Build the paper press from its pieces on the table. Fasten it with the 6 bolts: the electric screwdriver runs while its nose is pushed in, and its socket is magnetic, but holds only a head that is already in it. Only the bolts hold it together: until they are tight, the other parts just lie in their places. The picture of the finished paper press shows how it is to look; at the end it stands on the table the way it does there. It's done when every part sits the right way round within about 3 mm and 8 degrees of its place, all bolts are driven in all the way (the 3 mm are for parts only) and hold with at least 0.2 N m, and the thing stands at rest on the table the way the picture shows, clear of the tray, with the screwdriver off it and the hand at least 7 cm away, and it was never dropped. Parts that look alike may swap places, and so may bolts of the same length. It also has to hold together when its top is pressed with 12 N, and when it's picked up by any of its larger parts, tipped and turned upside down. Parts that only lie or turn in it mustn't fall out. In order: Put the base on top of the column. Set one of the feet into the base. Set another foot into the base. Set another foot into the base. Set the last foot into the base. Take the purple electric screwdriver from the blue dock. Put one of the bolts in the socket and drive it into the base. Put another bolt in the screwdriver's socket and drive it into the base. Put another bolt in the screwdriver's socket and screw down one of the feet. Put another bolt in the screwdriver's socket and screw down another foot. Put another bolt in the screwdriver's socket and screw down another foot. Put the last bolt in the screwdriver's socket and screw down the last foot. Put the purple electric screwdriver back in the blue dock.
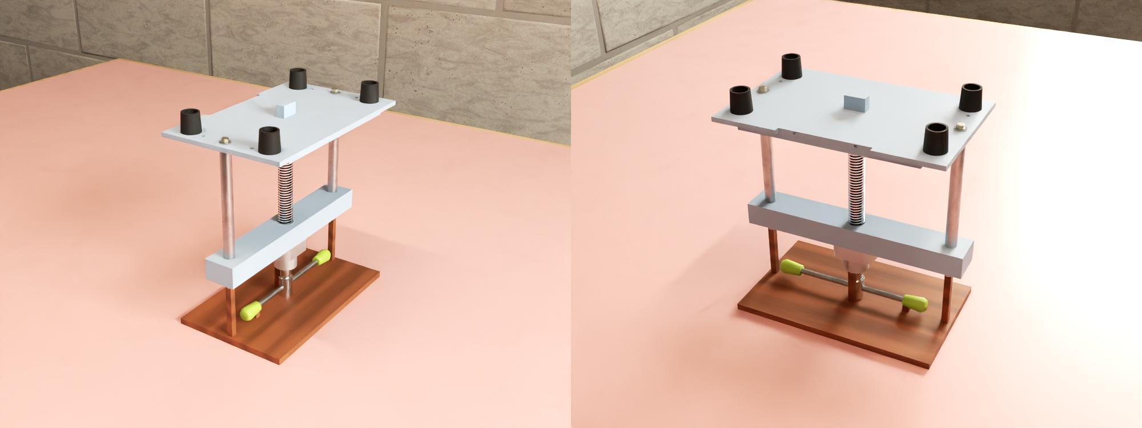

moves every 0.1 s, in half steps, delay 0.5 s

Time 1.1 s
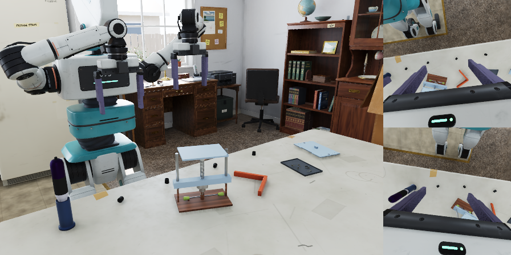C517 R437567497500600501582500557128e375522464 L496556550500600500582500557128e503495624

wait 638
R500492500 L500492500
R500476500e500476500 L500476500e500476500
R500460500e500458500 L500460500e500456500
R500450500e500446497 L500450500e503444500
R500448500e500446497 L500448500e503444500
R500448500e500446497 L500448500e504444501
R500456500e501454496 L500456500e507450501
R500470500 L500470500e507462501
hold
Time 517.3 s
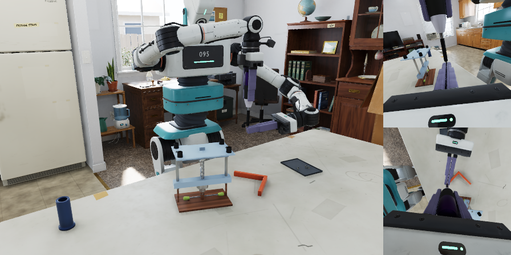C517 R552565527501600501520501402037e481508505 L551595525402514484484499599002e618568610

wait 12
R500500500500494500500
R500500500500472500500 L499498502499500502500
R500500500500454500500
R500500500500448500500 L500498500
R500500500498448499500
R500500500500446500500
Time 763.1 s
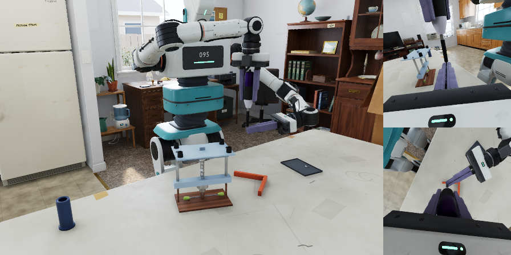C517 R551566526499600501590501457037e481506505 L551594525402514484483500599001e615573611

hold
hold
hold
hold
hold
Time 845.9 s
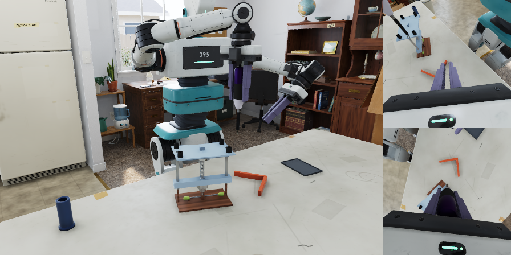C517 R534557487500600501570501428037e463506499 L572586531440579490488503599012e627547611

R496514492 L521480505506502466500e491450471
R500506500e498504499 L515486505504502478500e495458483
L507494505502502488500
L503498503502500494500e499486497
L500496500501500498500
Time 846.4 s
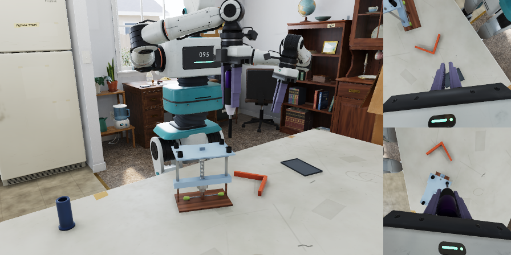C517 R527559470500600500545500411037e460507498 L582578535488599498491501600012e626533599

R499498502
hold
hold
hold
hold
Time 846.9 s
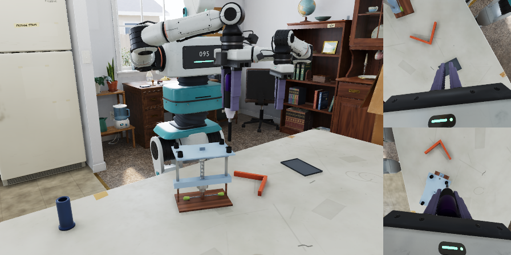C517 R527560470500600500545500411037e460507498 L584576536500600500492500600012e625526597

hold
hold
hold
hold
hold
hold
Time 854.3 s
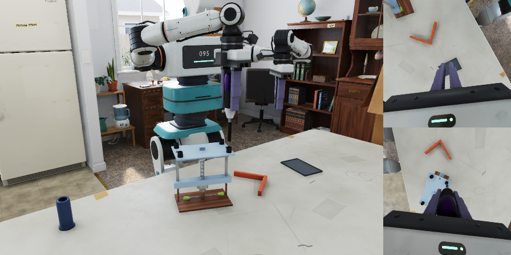C517 R527560470500600500545500411037e460507498 L584576536500600500492500600012e625526597

hold
hold
hold
hold
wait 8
R499500502
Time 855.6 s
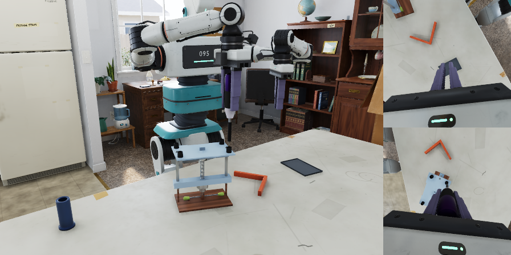C517 R527560470500600500545500411037e460507498 L584576536500600500492500600012e625526597

R501506504
R501510504
R501510503
R499510502
R499508502
R500504500
R500500500
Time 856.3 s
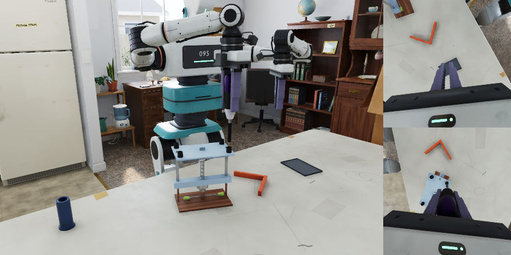C517 R527562471500600499545500411037e459508497 L584576536500600500492500600012e625526597

R500500500
R499500502
R499500502
R500500500
R500500500
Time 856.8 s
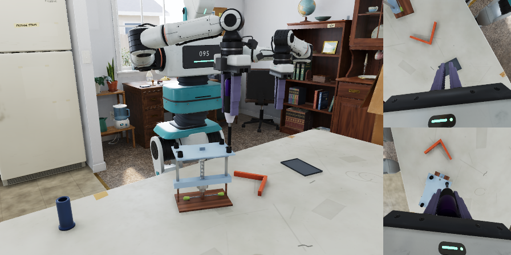C517 R527564471500600500545500411037e459509497 L584576536500600500492500600012e625526597

R500500500
hold
hold
hold
hold
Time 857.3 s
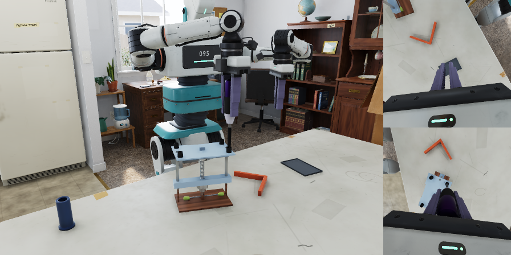C517 R527565471500600500545500411037e459510497 L584576536500600500492500600012e625526597

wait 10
R499500502
R499502502
R500504500
R500504500
R500502500
R500502500
hold
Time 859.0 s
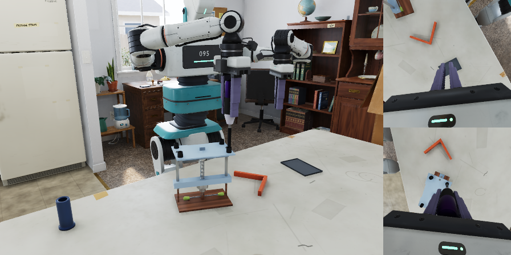C517 R527565471500600499545500411037e459510497 L584576536500600500492500600012e625526597

hold
hold
hold
hold
hold
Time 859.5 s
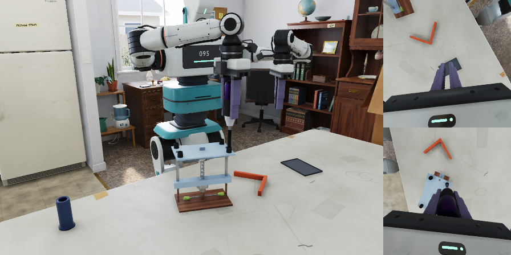C517 R527567471500600500545500411037e459511497 L584576536500600500492500600012e625526597

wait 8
R499502502
R499506502
R500510500
R500510500503500499500
R500510500
R500512500
R500512500
R500512500
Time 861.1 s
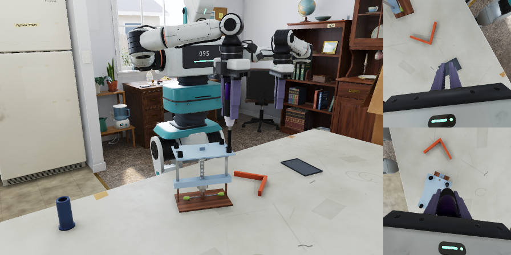C517 R527567471500600499545499411037e458511497 L584576536500600500492500600012e625526597

hold
R500512500
hold
R500514500
hold
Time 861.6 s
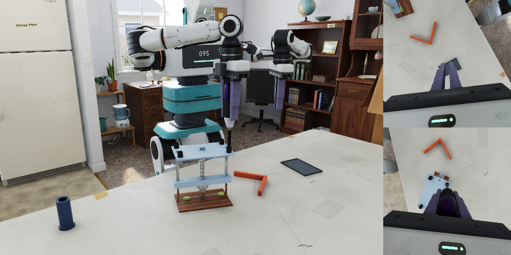C517 R527568471500600499545499411037e458511496 L584576536500600500492500600012e625526597

hold
hold
hold
hold
hold
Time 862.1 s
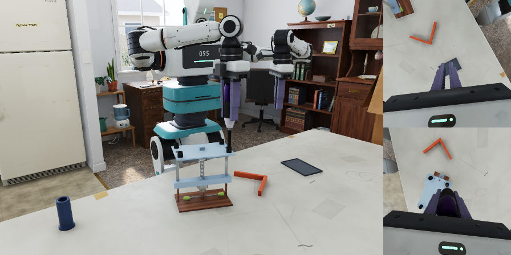C517 R527568471500600499545499411037e458511496 L584576536500600500492500600012e625526597

hold
hold
hold
Re503526497
R500512500
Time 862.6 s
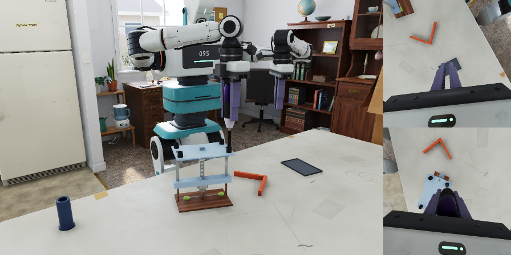C517 R527568471500600499545499411037e458511496 L584576536500600500492500600012e625526597

hold
hold
hold
R500512500
hold
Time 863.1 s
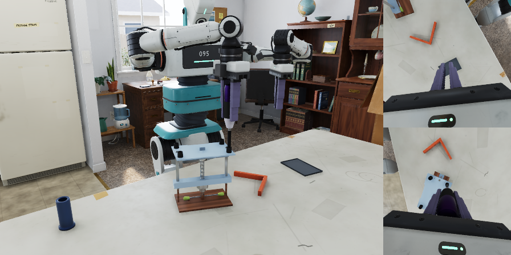C517 R527568471500600499545499411037e458514496 L584577536500600500492500600012e625527597

R500514500
hold
hold
hold
hold
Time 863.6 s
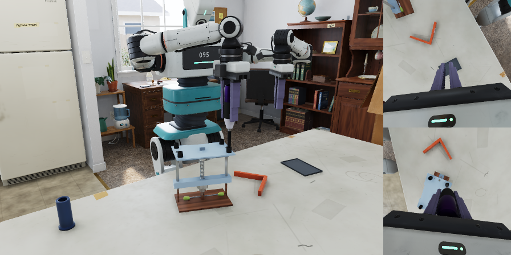C517 R527569471500600499545499411037e458514496 L584576536500600500492500600012e625527596

hold
hold
hold
hold
R500512500
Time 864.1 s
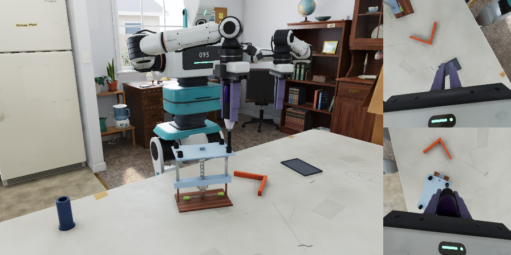C517 R527569471500600499545499411037e458514496 L584576536500600500492500600012e625527596

hold
R500512500
hold
R500512500
hold
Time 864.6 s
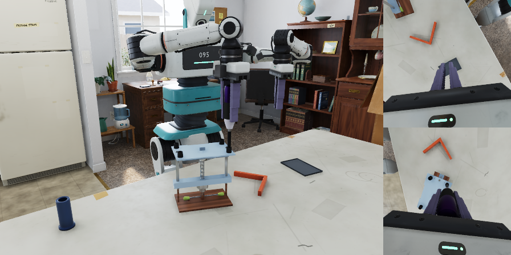C517 R527569471500600499545499411037e458514496 L584576536500600500492500600012e625527596

hold
R502514501
hold
hold
R500514500
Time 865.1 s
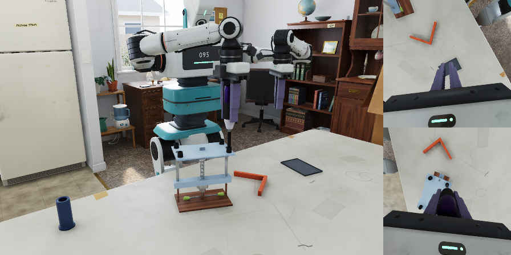C517 R527569471500600499545499411037e458515496 L584576536500600500492500600012e625527596

hold
hold
hold
hold
hold
hold
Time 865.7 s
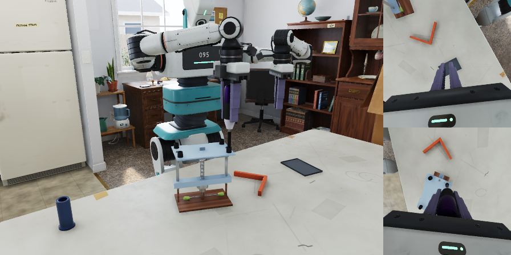C517 R527569471500600499545499411037e458515496 L584576536500600500492500600012e625527596

hold
hold
hold
hold
hold
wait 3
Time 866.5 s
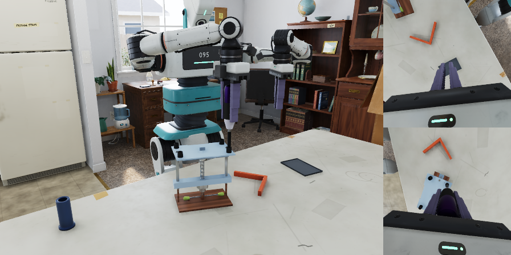C517 R527569471500600499545499411037e458515496 L584576536500600500492500600012e625527596

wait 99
R500512500
R500496500
R500476500
R499464502
R497454503
R473458497
R443466486
R416476479
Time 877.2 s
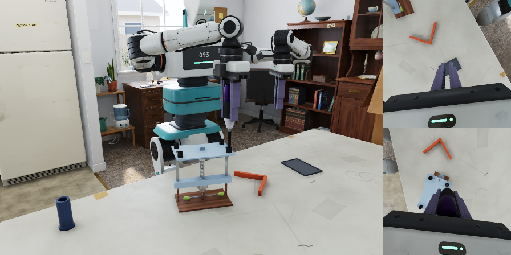C517 R527567471500600500545500411037e459514496 L584577535500600501492500600012e625527596

R402488478e415486500 L500500500
R397494478
R397496478
R398496476
R398494476
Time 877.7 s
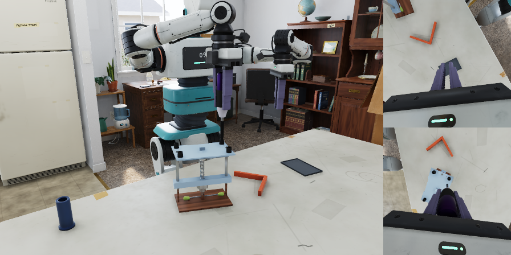C517 R516558468501600500545499411037e450510496 L584576535500600500492500600012e625527596

R398496476e432504518
R397498478
R397504478502500501500
R398510476
R398518476
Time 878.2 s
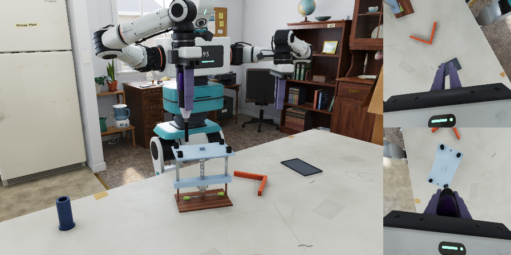C517 R488557462501600500545499411037e426511499 L584576535500600501492499600012e625526597

R402522478
R403526480
R405530481
R404534478
R404536478
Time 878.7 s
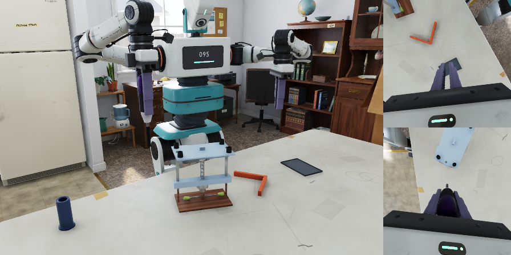C517 R457561455501600501545500411037e409515505 L584576535500600500492500600012e625526597

R404538478
R406538479e476508519
R406538479
R407536480499500502500
R413542482
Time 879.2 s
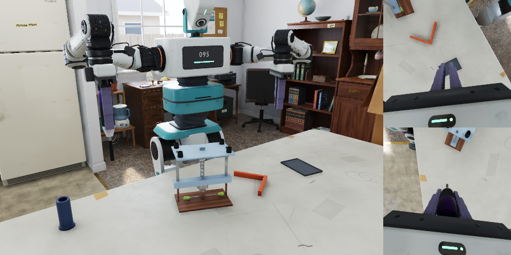C517 R433569449501600501545500411037e398520512 L584576535500600500492500600012e625526597

R428544483
R453542490
R480538495
R496542499
R502546501
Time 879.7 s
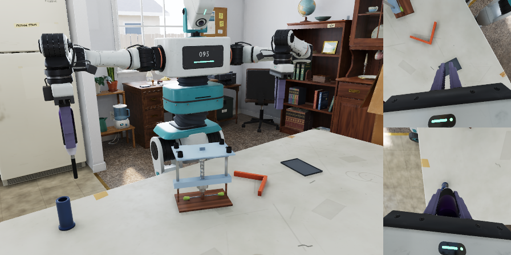C517 R408581444501600501545501411037e393523516 L584576535500600500492500600012e625526597

R502556501
R502564501
R502564501
R502560501
R500548500
